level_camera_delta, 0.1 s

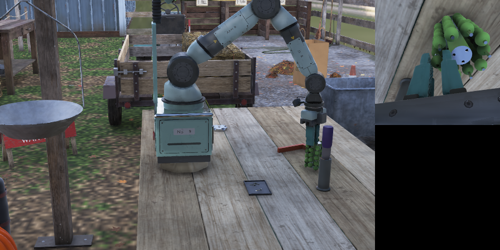R 459 578 1731, 2 100 -1, 74 0 68, 17. Camera 694, 0 28 96, 100 0 0

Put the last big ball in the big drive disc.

R500500500500500500515
